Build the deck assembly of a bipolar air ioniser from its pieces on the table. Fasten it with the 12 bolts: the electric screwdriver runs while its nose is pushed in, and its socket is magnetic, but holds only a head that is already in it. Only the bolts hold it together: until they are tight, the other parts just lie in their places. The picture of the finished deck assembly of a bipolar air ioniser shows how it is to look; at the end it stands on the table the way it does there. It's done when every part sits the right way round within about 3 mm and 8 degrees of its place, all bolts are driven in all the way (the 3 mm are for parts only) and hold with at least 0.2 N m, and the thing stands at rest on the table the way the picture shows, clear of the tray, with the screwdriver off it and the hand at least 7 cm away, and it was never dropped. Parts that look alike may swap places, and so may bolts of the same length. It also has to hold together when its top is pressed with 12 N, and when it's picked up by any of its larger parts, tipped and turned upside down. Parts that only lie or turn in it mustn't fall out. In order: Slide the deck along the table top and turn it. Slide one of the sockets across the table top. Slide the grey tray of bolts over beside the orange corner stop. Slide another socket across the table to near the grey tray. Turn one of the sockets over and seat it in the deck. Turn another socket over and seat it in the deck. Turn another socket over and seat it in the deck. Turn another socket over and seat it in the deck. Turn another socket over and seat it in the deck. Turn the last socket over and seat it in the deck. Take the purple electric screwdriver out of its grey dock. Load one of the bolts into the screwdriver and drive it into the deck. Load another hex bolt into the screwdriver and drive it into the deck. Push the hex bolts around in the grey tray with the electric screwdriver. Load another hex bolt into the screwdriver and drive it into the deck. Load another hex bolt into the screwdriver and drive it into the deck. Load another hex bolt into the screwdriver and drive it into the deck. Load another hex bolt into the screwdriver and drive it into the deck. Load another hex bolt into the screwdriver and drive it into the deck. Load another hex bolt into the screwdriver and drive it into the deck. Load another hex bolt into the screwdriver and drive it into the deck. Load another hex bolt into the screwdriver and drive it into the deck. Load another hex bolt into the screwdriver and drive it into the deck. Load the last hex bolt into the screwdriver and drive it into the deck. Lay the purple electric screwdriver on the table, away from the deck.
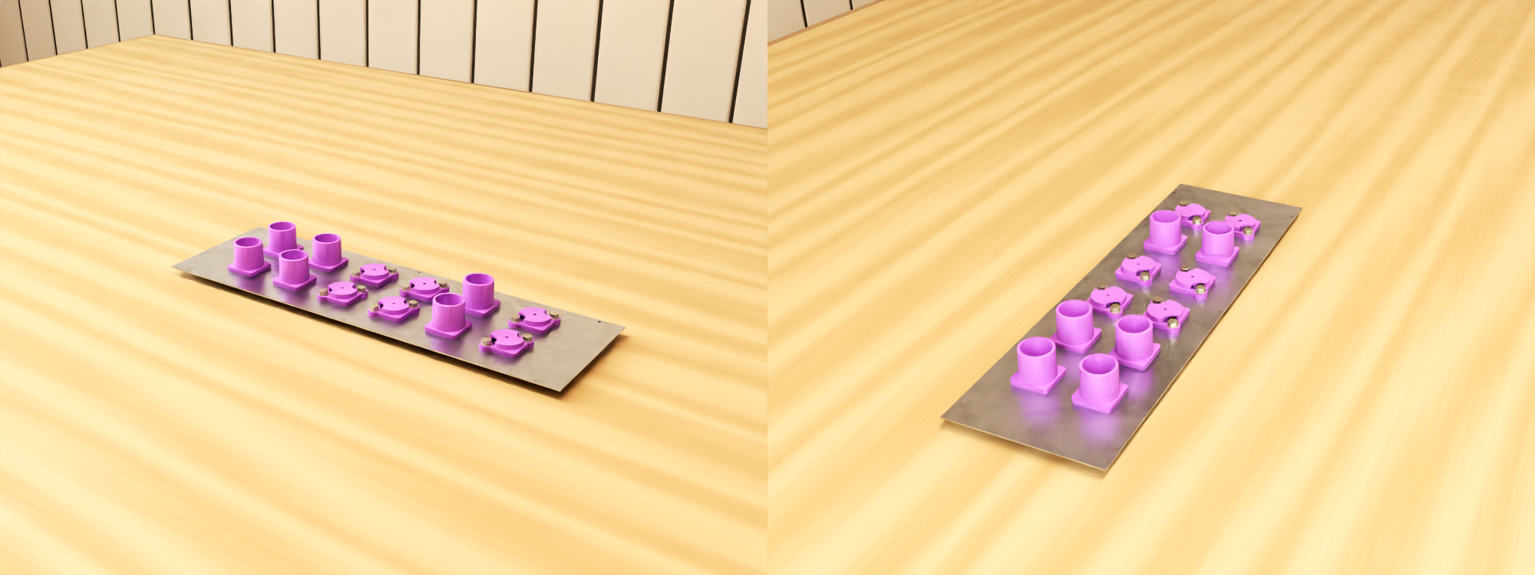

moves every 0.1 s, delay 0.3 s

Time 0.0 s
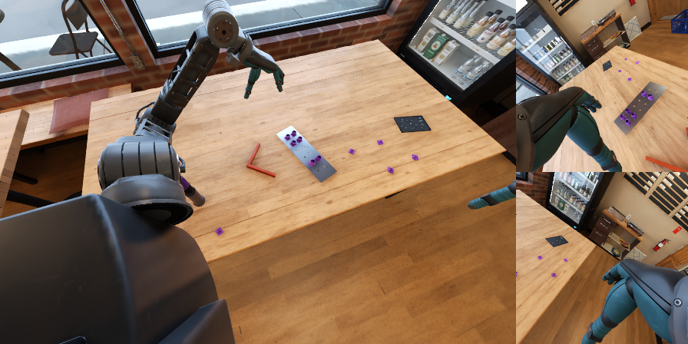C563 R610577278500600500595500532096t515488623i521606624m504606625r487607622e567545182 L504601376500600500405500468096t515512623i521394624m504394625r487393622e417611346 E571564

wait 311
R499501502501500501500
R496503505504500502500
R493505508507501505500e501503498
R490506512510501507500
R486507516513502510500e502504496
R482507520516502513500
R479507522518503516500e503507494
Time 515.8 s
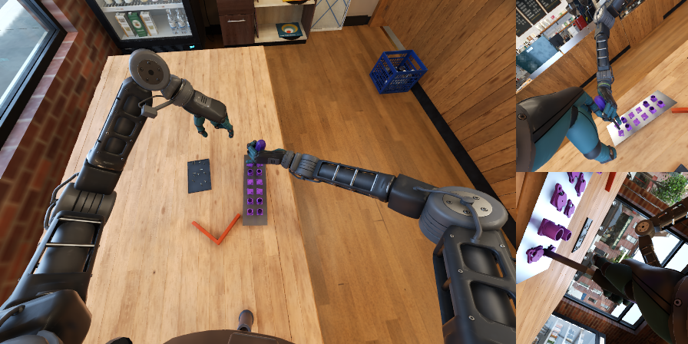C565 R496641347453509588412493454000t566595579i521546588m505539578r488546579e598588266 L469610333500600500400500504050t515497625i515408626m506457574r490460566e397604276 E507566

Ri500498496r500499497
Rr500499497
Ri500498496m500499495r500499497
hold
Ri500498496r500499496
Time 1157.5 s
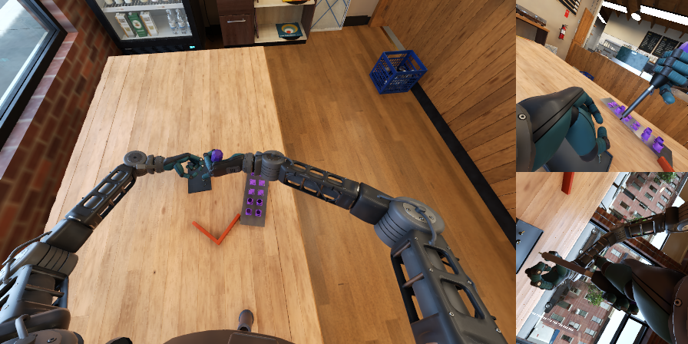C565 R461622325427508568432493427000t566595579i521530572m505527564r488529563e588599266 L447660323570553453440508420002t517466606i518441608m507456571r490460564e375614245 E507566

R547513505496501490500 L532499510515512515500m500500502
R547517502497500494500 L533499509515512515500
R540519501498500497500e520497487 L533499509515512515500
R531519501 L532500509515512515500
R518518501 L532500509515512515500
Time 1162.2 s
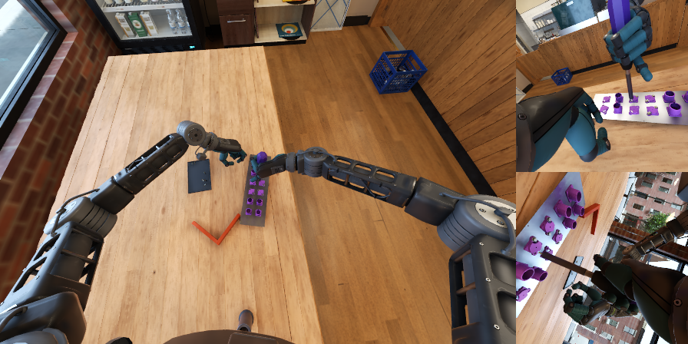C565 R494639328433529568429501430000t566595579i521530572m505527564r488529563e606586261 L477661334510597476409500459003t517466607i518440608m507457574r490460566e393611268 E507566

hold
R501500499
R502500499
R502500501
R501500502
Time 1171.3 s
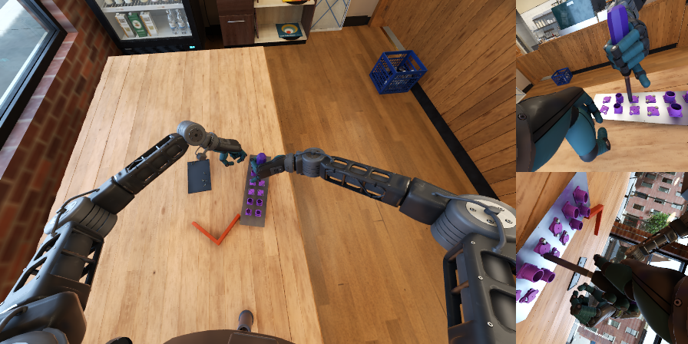C566 R493642329433531567430502429000t566595579i521530572m505527564r488529563e604588262 L476660334511597477409500458003t517466607i518440608m507457574r490460566e392611267 E507566

hold
hold
hold
hold
hold
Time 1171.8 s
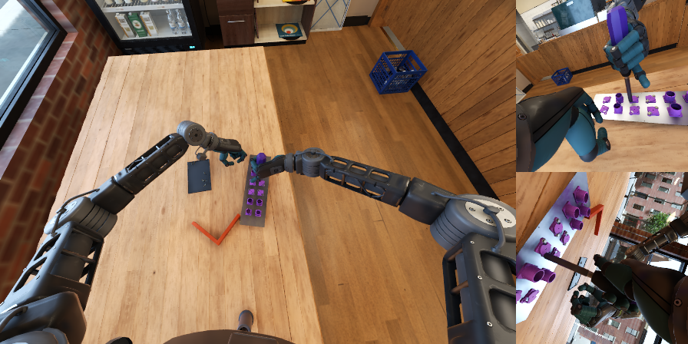C566 R493642329433531567430501429000t566595579i521530572m505527564r488529563e603588262 L476660334511597477409500458003t517466607i518440608m507457574r490460566e392611268 E507566

hold
hold
R500505499
hold
hold
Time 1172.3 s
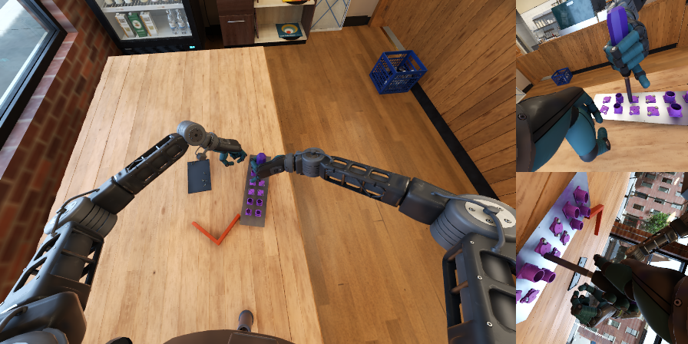C566 R493642329433531567430501429000t566595579i521530572m505527564r488529563e603588262 L476660334511597477409500458003t517466607i518440608m507457574r490460566e392611268 E507566

hold
hold
R501504500
hold
hold
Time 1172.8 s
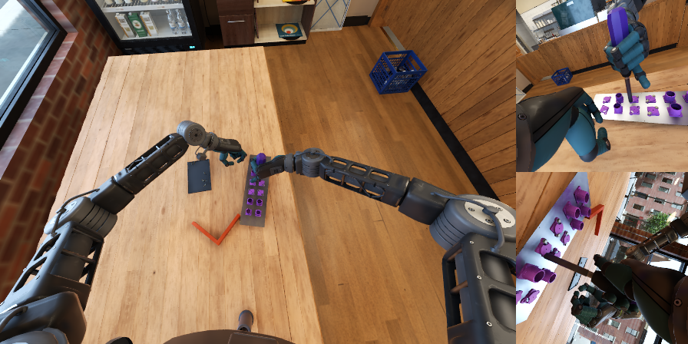C566 R493642329433531567430502429000t566595579i521530572m505527564r488529563e603588262 L476660334511597477409500458003t517466607i518440608m507457574r490460566e392611268 E507566

R500504499
hold
hold
hold
hold
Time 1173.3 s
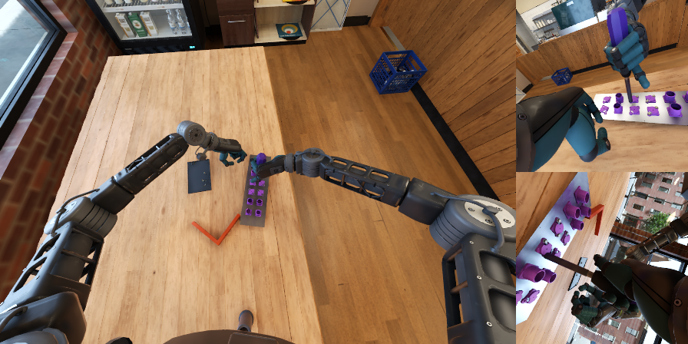C566 R493643329433531567430501429000t566595579i521530572m505527564r488529563e603588262 L476660334511597477409500458003t517466607i518440608m507457574r490460566e392611268 E507566

hold
hold
hold
hold
hold
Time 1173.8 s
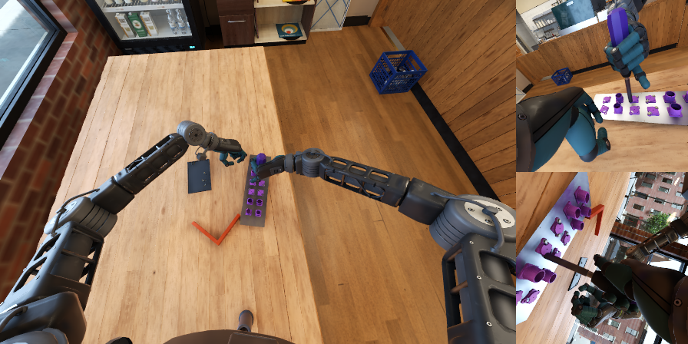C566 R493643329433531567430502429000t566595579i521530572m505527565r488529563e603588262 L476660334511597477409500458003t517466607i518440608m507457574r490460566e392611268 E507566

R501503500
R501501500
R501499499
R501499499e501500499
R501500499
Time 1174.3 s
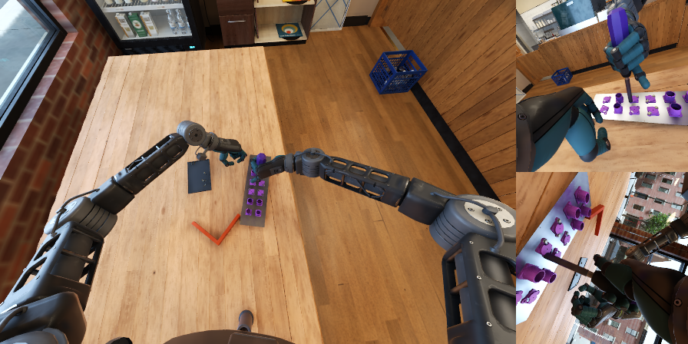C566 R493643329432531567430501429000t566595579i521530572m505527565r488529563e603588262 L476660334511597477409500458003t517466607i518440608m507457574r490460566e392611268 E507566

hold
hold
hold
hold
hold
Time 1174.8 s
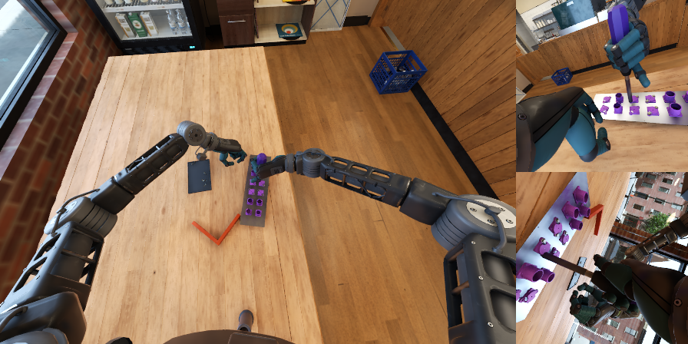C566 R493642329432530567430502429000t566595579i521530572m505527565r488529563e604588262 L476660334511597477409500458003t517466607i518440608m507457574r490460566e392611268 E507566

hold
hold
hold
hold
hold
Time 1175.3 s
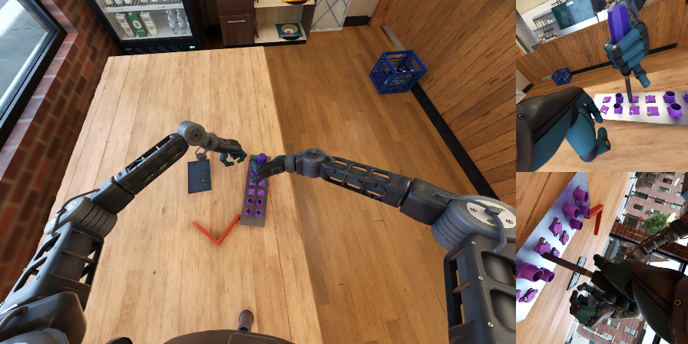C566 R493642329432530567430502429000t566595579i521530572m505527565r488529563e604588262 L476660334511597477409500458003t517466607i518440608m507457574r490460566e392611268 E507566

hold
hold
hold
hold
L499500499500498499500
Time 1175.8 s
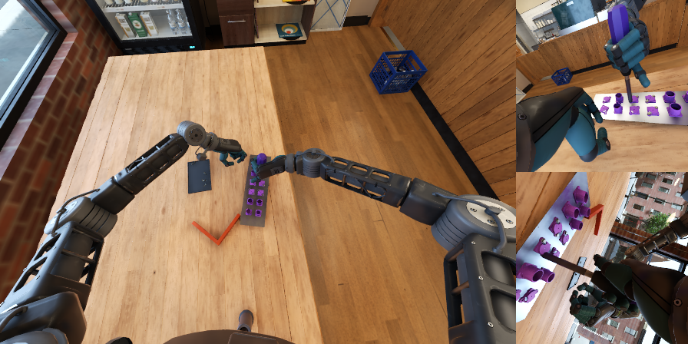C566 R493642329432530567430502429000t566595579i521530572m505527565r488529563e604588262 L476660334511597477409500458003t517466607i518440608m507457574r490460566e392611268 E507566

R500500500 L492499495498491497500
L485498491496483496500
R500499499 L481498488495478495500
R501499500499500501500 L481498488495477494500
R501500505495500501500 L481498488495477494500e471490475
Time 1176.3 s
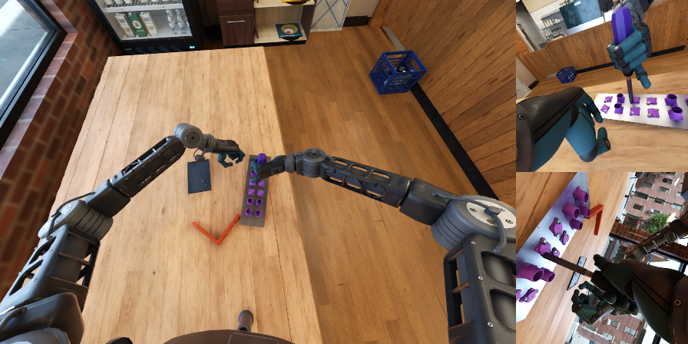C566 R493642329432530567430501429000t566595579i521530572m505527565r488529563e604588262 L473660332517595476416501446003t517466607i518440608m507457574r490460566e387611263 E507566

R501501510490500501500 L481498489495477495500
R501503514486500501500 L481499490496477496500
R502504516484500501500 L483500490496477496500
R503505516484501502500 L484500490496477498500
R503506516484501502500 L484500489496477499500
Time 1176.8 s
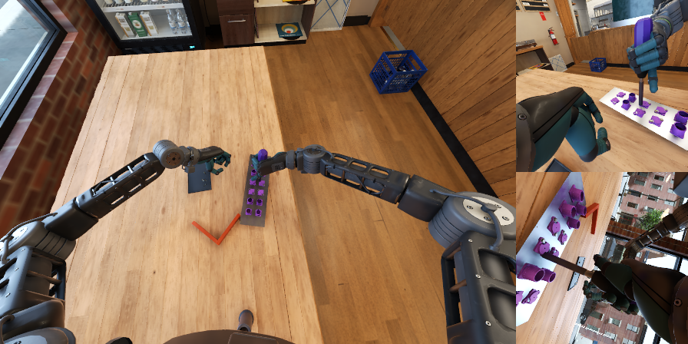C565 R494643333432537564429491430000t566595579i521530572m505527565r488529563e601587264 L464659326536591479446502416003t517466607i518440608m507457574r490460566e372606250 E507566

R502504513487500501500 L485501490497476501500
R500500509491500500500 L486503491497476503500
R500495504495500499500 L489504492497477505500
R500491501499500499500 L490505492497477507500
R501484500504500499500 L490505493497477508500
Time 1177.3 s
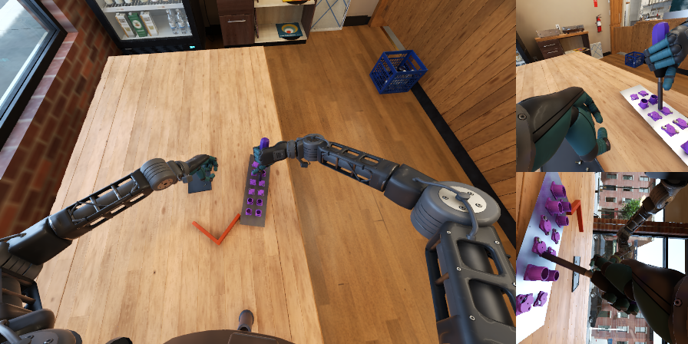C565 R495646339431549553430473434000t566595579i521530572m505527565r488529563e593587269 L456659321543590491487497401003t517466607i518440608m507457574r490460566e365602240 E507566

R500477498509500499500 L489506492498477508500
R499475492512500498500e517485494 L489507492498478508500
R499477487513500498500 L490509492497478509500
R499480483514500498500 L490510492497478509500
R498482482514500498500 L491511493497477509500
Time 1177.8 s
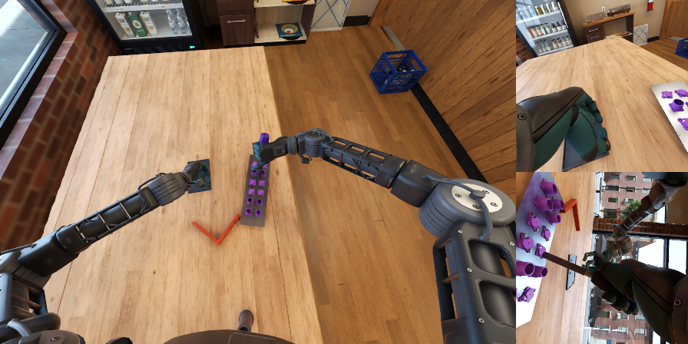C565 R495637338432544558429481432000t566595579i521530572m505527565r488529563e598582267 L449662317531595504530494405003t517466607i518440608m507457574r490460566e368609237 E507566

R498484483513499499500 L490512493496477509500e520522507
R499487487511499499500 L491512493496478509500
R500493493506500499500 L491511494497480509500
R500497497 L492509494498482507500
L495506497498489504500
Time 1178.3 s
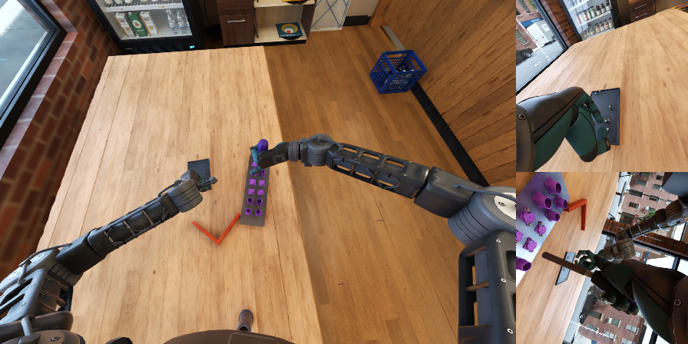C565 R494627330433530567429500429000t566595579i521530572m505527565r488529563e607579262 L443668313514599508567497426003t517466607i518440608m507457574r490460566e378620239 E507566

hold
hold
hold
hold
hold
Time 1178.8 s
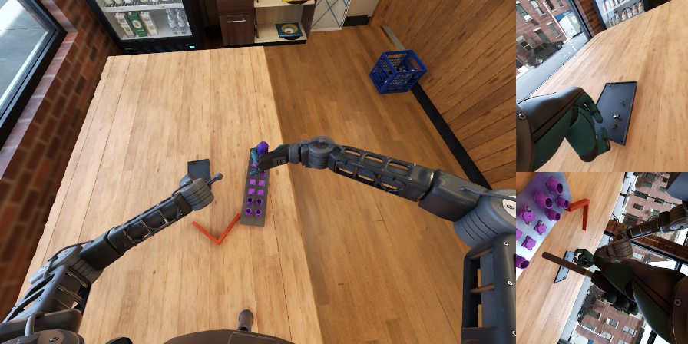C565 R494627329433529568429501429000t566595579i521530572m505527565r488529563e607579261 L440671312506600507579500439003t517466607i518440608m507457574r490460566e383625240 E507566

L500500500
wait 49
L501501502
L502502503500499501500
L503502504
L503502504500499500500
L503502503
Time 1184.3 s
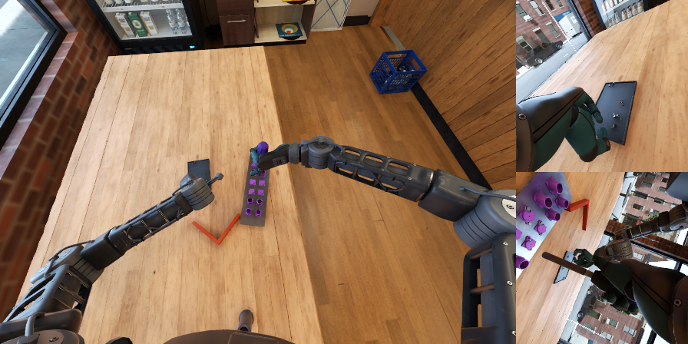C565 R494627329433529568429501429000t566595579i521530572m505527565r488529563e608579261 L441671312505600507579500439003t517466607i518440608m507457574r490460566e384625241 E507566

L503502503500499500500
L503503503
L502503504500499500500
L501504503
L501504502
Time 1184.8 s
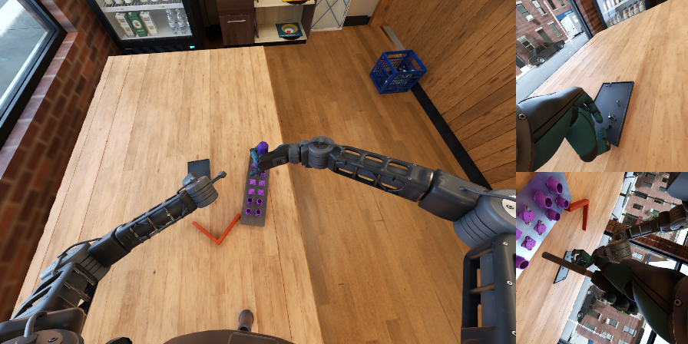C565 R494627329433529568429501429000t566595579i521530572m505527565r488529563e608579261 L443672314505600507580500440003t517466607i518440608m507457574r490460566e387627242 E507566

L501504501
L501504500
L501504500
L500503500
L500502500
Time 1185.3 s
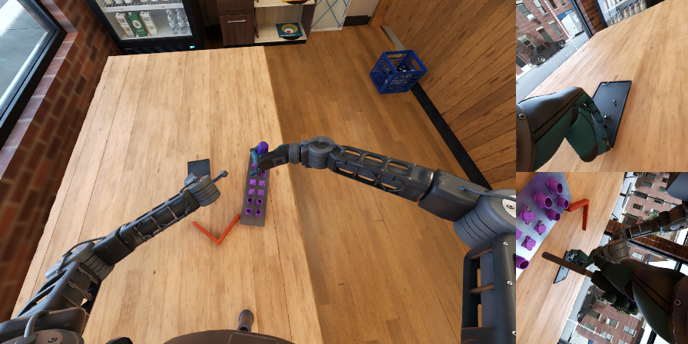C565 R494627329433529568429501429000t566595579i521530572m505527565r488529563e608579261 L443675315505600507581500441003t517466607i518440608m507457574r490460566e388628242 E507566

L500502500
hold
L500500500
hold
hold
hold
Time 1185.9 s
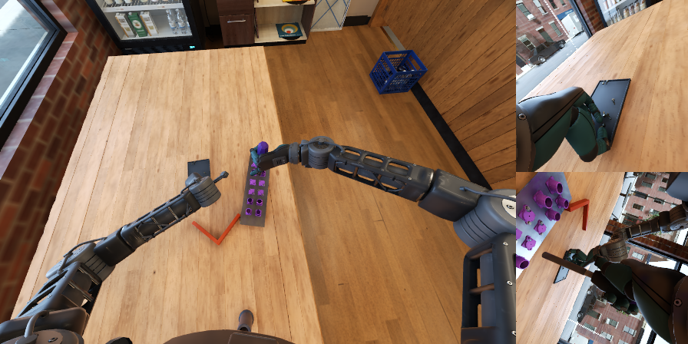C565 R494627329433529568429501429000t566595579i521530572m505527565r488529563e608579261 L443676315505600507581500441003t517466606i518440608m507457574r490460566e388628242 E507566

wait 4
L499501501
Lt500496500i500505500
L499501501
Lt500496500i500505500
Li501505500
hold
Lt500497500
Lt500501500
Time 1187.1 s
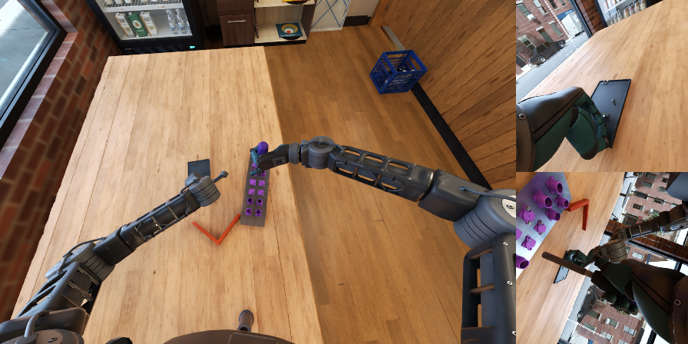C566 R493626329432529568430501429000t566595579i521530572m505527565r488529563e607579262 L442675315505600507581500441000t518462606i519446608m507457574r490460566e388627241 E507566

L500501500500499500500t500499499i500502499r500500499
Lt501497497i501505497m500500497r500500497
Lt501495497
Li501505497m500500497r500500497
Lm500500497r500500497
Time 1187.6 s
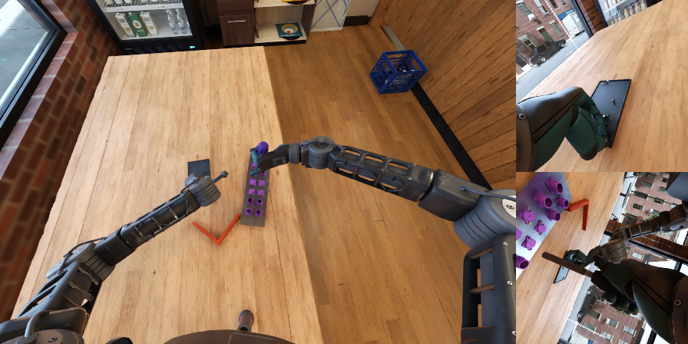C565 R494627329433529568429501429000t566595579i521530572m505527565r488529563e608579261 L443676315505600507581500442000t518462606i520448608m507457573r490460565e388628242 E507566

Lm500500497
Lm500500497r500500497
Lm500500497
L501499500m500500497r500499497
L500490500500503499500m500500497
